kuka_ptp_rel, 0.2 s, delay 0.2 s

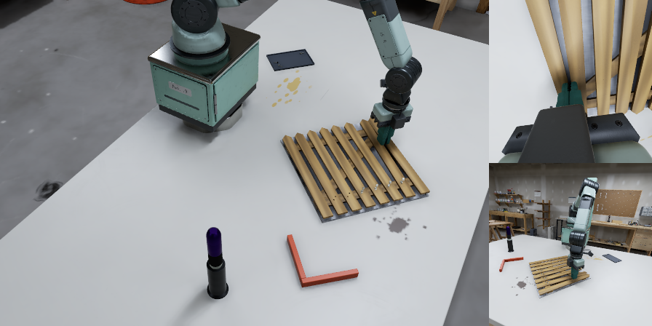R joints -27 63 -15 88 27 33 40, 509 128 34, -1 1 -100, -68 -74 0, 5. Camera 681 -920 958, -36 59 -72, 85 52 0

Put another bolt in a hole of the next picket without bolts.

PTP_REL {A1 -0.11, A2 -0.55, A3 -0.15, A4 0.26, A5 -0.11, A6 0.31, A7 0.07}
GRIP(5.5)
